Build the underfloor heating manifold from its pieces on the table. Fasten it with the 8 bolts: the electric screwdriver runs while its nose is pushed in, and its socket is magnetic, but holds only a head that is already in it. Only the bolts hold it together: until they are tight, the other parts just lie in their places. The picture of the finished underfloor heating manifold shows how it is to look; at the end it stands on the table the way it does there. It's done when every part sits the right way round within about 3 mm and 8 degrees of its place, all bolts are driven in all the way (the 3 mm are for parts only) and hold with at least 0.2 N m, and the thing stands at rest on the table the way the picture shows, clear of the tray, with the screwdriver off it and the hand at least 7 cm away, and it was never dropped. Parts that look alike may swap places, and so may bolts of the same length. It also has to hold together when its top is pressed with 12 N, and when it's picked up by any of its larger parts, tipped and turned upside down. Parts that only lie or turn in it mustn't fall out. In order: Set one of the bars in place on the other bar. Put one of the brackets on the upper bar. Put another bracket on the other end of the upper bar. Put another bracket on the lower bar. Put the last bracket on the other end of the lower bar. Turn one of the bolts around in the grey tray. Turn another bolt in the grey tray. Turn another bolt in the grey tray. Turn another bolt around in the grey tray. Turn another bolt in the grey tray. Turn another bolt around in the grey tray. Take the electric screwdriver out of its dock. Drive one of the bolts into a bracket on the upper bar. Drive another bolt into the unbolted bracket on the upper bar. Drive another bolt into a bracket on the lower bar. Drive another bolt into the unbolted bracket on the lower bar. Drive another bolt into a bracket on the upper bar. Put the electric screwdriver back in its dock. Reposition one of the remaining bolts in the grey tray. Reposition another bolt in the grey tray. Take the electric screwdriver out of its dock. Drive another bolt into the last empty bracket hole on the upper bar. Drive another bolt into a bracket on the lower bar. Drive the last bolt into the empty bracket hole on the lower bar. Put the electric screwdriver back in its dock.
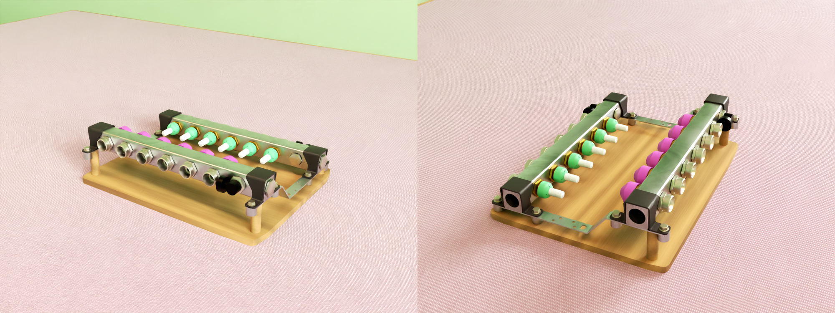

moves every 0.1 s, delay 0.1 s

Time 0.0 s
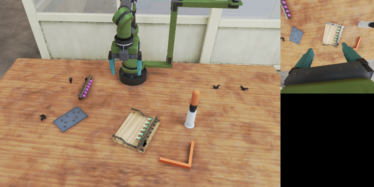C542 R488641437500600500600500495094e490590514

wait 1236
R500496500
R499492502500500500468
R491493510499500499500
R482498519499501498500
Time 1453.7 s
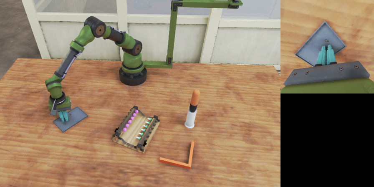C542 R407719443500600500403500478016e453615485

hold
hold
hold
hold
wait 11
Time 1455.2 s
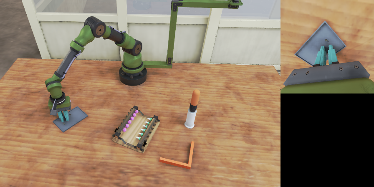C542 R407719443500600500403500478014e453615485

hold
hold
hold
hold
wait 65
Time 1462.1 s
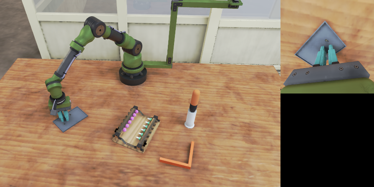C542 R407719443500600500403500478014e453615485

hold
hold
hold
hold
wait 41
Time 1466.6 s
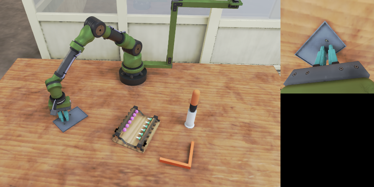C542 R407719443500600500403500478014e453615485

hold
hold
hold
hold
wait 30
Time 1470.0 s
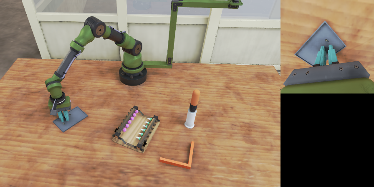C542 R407719443500600500403500478014e453615485

hold
hold
hold
hold
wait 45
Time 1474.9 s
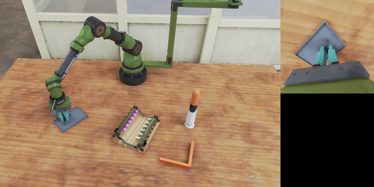C542 R407719443500600500403500478014e453615485

hold
hold
hold
hold
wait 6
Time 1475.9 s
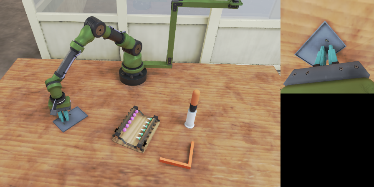C542 R407719443500600500403500478014e453615485

hold
hold
hold
hold
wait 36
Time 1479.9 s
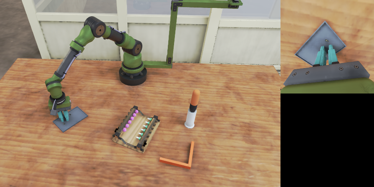C542 R407719443500600500403500478014e453615485

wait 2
R500498500
R500493499
R503485499500497500500
R510476498500492500500
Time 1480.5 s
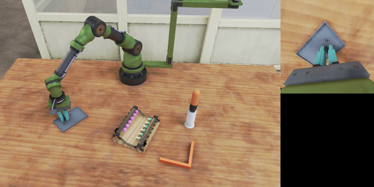C542 R408715443500600500403500475014e454613486

R521470498500486500540
R532470498500478500540
R540472498500472500540
R543474498500469500540
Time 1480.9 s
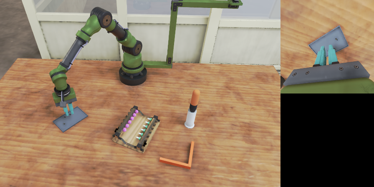C542 R422702442500600499418499443033e462604493

R543475498501468500530
R544477497501468500500
R544479496500468499500
R544480495500468499500
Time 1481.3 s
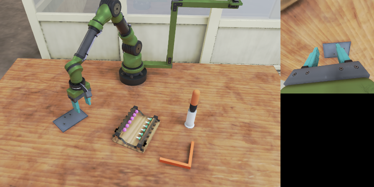C542 R439694441500600499448499415056e472597500

R545480495501468500500
R546479497501467500500
R545479498500467499500
R544480499500468499500
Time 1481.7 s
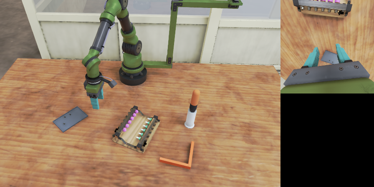C542 R460684440500600499501499400056e479593506

R544482499500468500500
R544483497500467500500
R544483495501467500500
R544482496501467500500
